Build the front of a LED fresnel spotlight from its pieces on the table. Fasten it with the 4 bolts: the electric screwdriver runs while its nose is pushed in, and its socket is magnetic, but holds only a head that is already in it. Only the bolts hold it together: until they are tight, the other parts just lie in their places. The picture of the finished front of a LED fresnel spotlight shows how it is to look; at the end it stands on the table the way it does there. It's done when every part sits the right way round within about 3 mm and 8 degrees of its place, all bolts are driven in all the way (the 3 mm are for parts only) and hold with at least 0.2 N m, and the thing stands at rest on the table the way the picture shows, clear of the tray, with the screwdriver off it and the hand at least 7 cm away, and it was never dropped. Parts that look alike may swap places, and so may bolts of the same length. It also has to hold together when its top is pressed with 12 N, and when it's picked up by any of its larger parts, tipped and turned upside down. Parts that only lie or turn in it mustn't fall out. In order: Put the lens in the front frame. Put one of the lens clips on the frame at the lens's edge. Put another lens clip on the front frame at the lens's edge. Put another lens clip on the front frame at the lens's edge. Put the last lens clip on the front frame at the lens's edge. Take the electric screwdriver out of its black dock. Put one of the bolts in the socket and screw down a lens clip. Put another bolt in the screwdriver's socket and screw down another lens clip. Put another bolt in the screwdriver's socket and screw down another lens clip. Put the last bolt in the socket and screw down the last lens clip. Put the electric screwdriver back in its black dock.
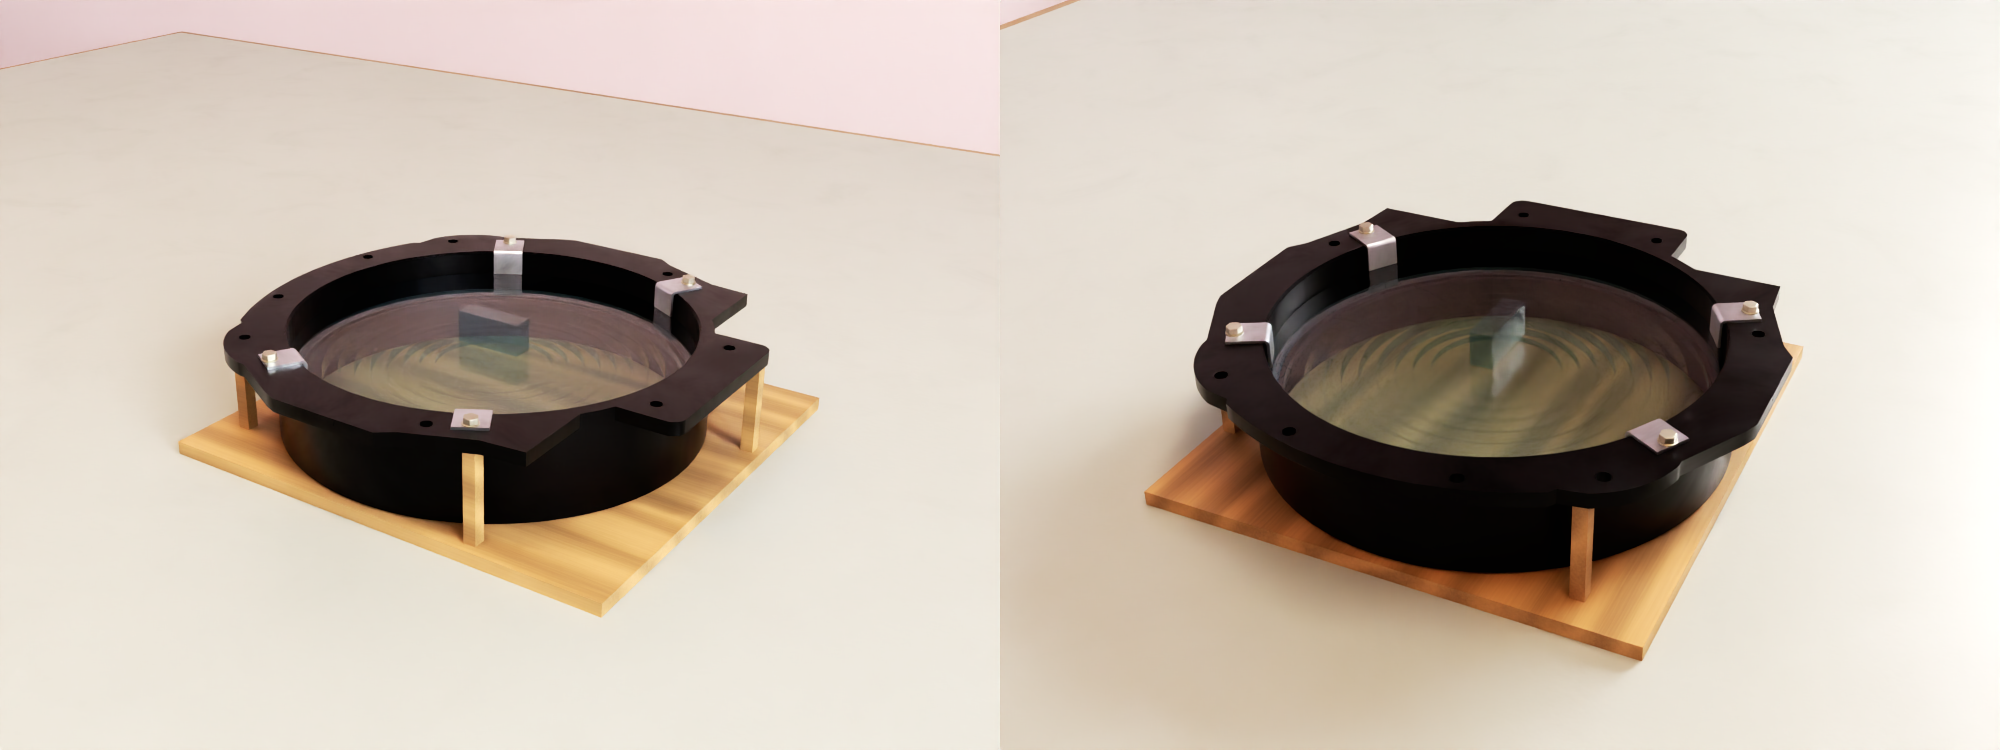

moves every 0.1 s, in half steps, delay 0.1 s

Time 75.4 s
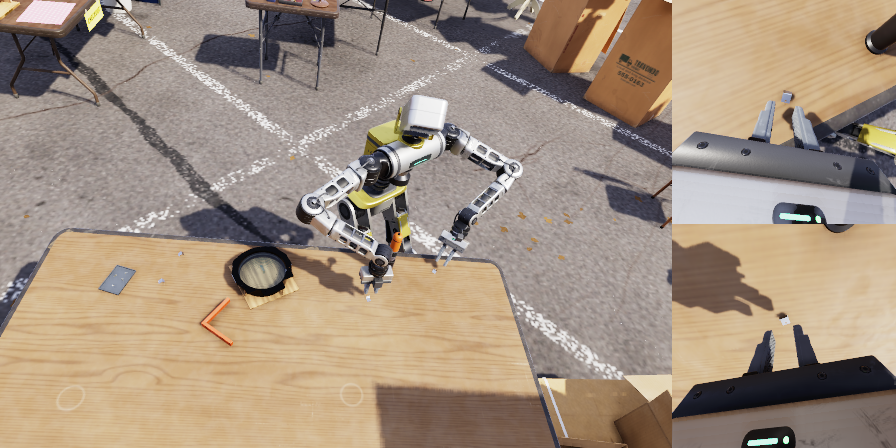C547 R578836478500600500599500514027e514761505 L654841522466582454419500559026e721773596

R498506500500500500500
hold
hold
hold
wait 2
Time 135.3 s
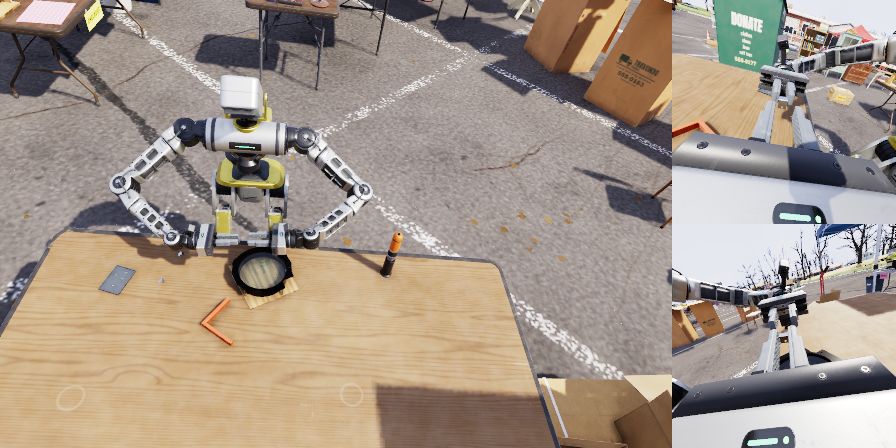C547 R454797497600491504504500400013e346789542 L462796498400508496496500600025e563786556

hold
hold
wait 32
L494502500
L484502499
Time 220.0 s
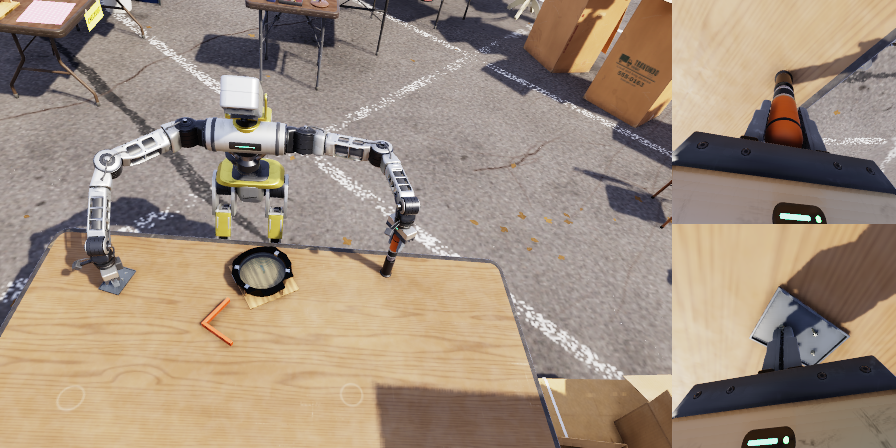C547 R347848476503600501448500585002e339762540 L597807510500600500446500584037e579754580

R508462500500486500500 L500446498
R518452503498468502500 L498414498
R534460503494444506500e494472508 L490396498498502500500
R548480504492422508500 L480392497500506500500e493474484
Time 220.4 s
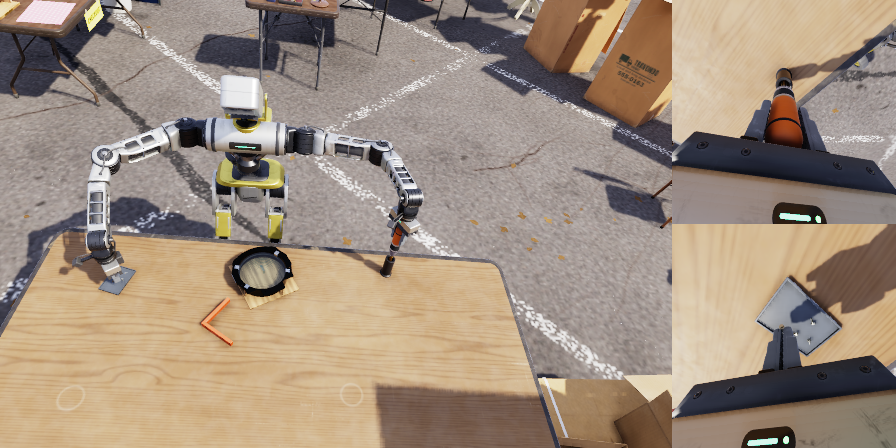C547 R348841476502600501439501579002e338758541 L597797510499600500446499584037e578752579

R558496504492408506500e500488500 L452408492500512500500
R560500504492406506500 L420436487500520500500e493490486
R562492501488406502500e500488502 L395458482500528500500
R562498505488406500500 L389482485502530500500
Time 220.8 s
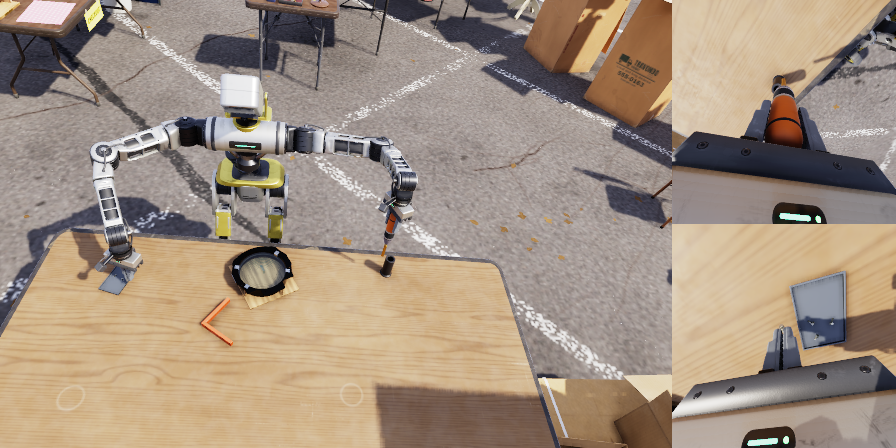C547 R362838477499600493402500520002e337756542 L585778508500600500456500590037e577746576

R564490501488406498500 L383490481500530500500
R562496505488406496500 L383496483500530502500
R562496505488406494500 L383498481500530502500
R564496505490406492500e504502494 L383496481500530502500e482478461
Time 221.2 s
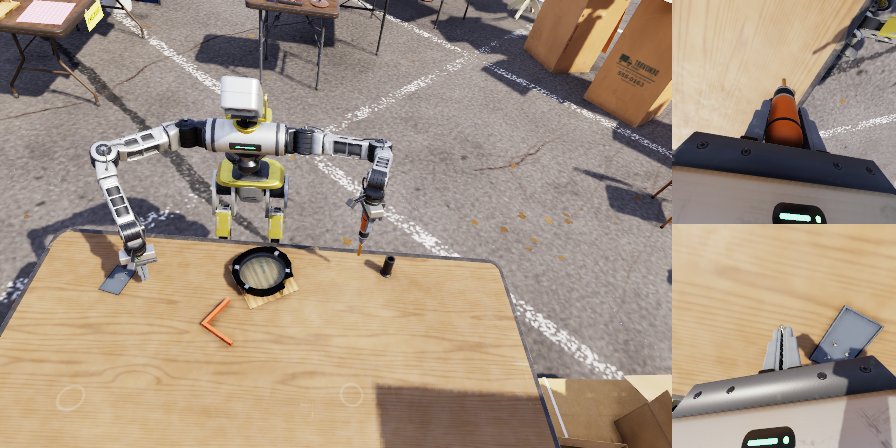C547 R375837477508599486412501452002e337755543 L561776505500600500477500597037e576745572

R566494507492404492500 L383498481500530500500
R566494509492404490500 L385496479500530500500
R570494513495406486500 L385496479500530500500
R574494513497408484500 L383496479500530500500e458474442
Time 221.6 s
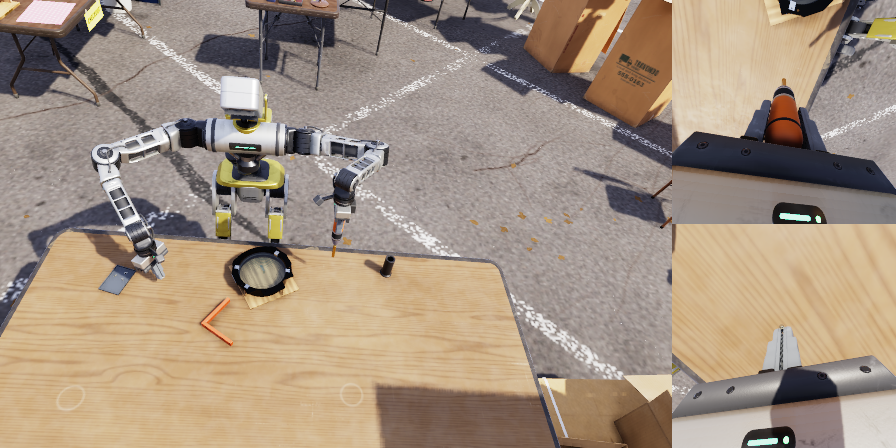C547 R389836479523597491463500407002e338757541 L536776500500600500499500600037e571741563

R587490516499412478500 L383496483500530500500
R599488520501418470500 L385494483500530500500
R609486521506432462500e550528460 L385494483500530502500
R613486519512450458500 L385494481500530502500
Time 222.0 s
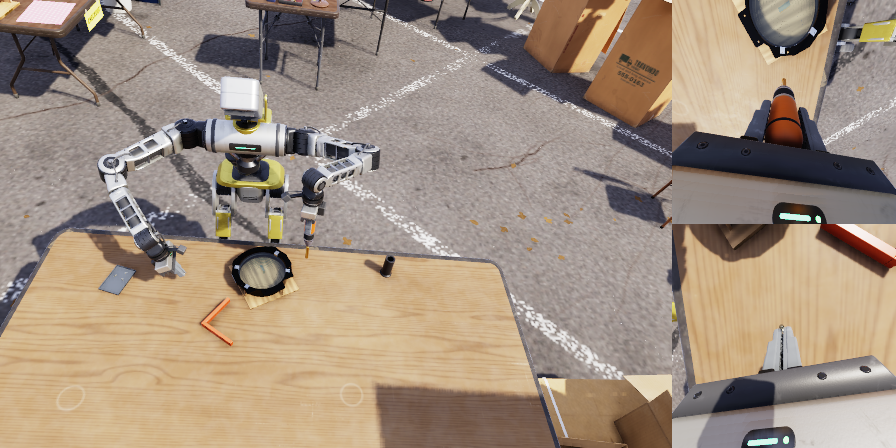C547 R408833483540591511524501403002e345762534 L512775497501600501521499598037e561736550

R615486517516466457500 L387496481500530500500
R615486517518480455500 L389500481500530500500
R617480517520490455500 L389496479500530500500
R617478517522498455500 L389496481500528500500
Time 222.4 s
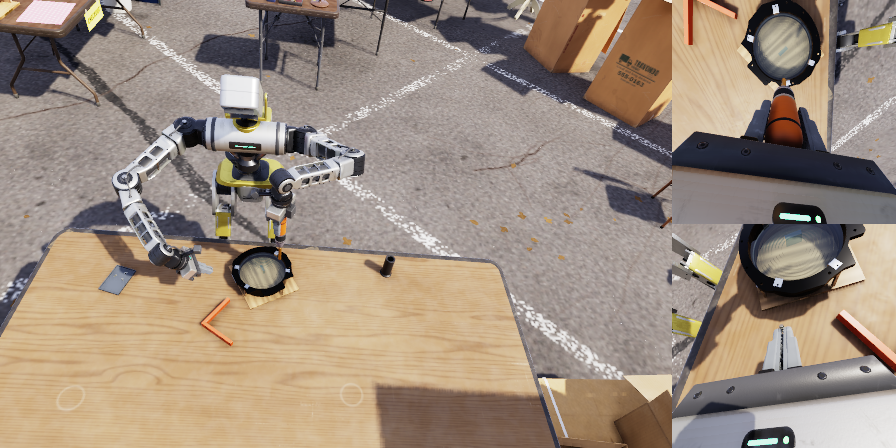C547 R433830486562571532545500411002e357770526 L488775493500600501542499591037e546732537

R613480517524500455500e559550484 L401498484500524500500
R607484514522500457500 L420500487498520502500e431496477
R594488512520500463500 L450504492498514502500
R576490509515502471500 L478512497
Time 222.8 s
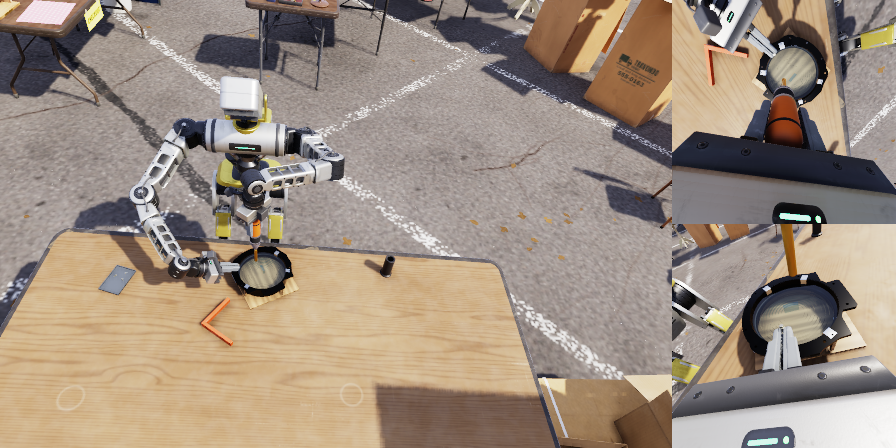C547 R454827489579546542547501412002e371781523 L470776490501600501556499583037e529732529

R548502506509502480500 L496514500500502500500
R522512501
R504514500
hold
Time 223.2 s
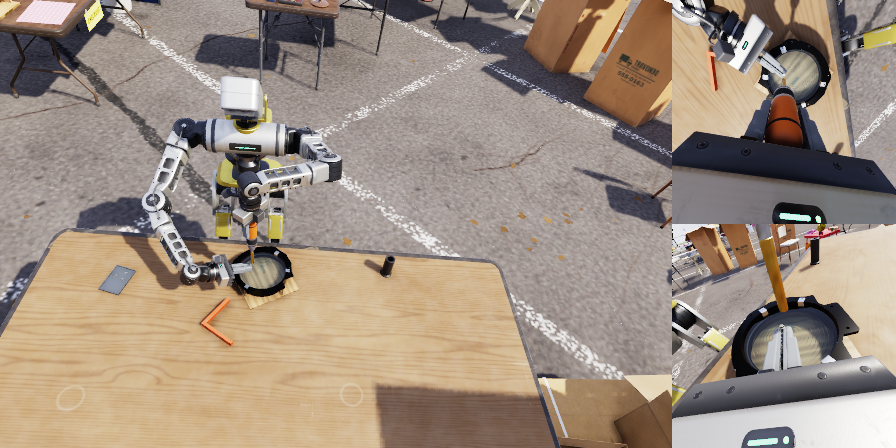C547 R465827490585530544546500411002e380788523 L467778489500600501558499581037e527732528

hold
hold
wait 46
L498500502
L496506504
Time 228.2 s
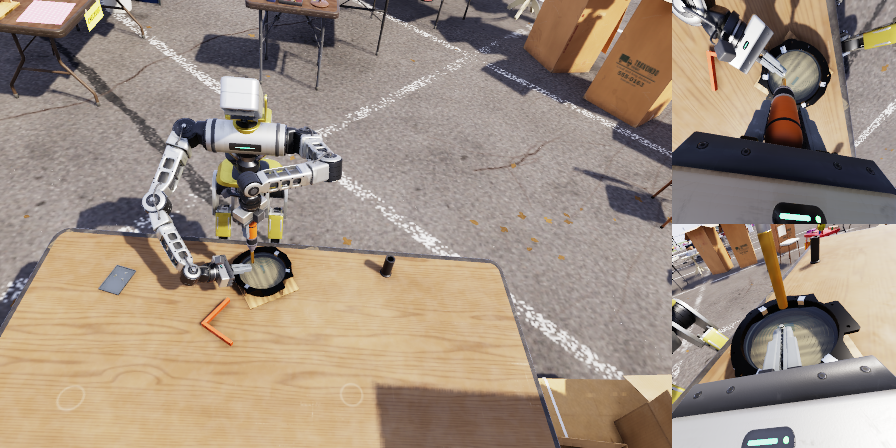C547 R465828490585530544546500411002e380788523 L467778489500600501558499581037e527732528

L492512504
L490516506
L490518506
L496514504
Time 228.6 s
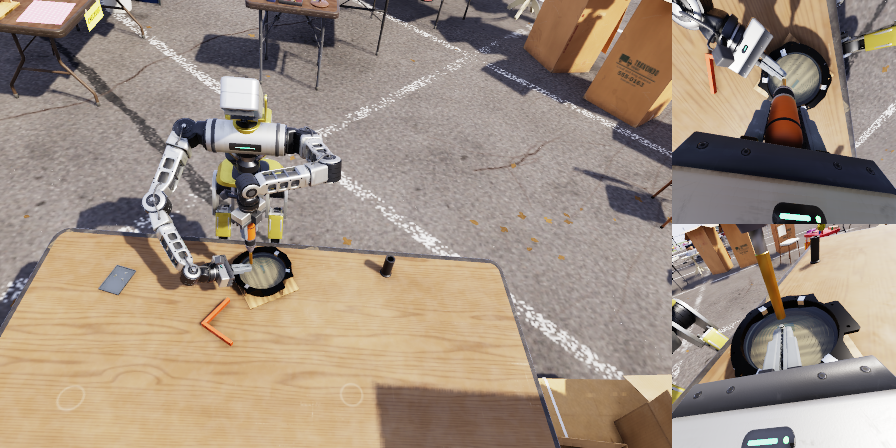C547 R465828490585530544546500411002e380788523 L465781490500600501558499581037e526733527

R500498500 L500508502
L500506500
L500504500
hold
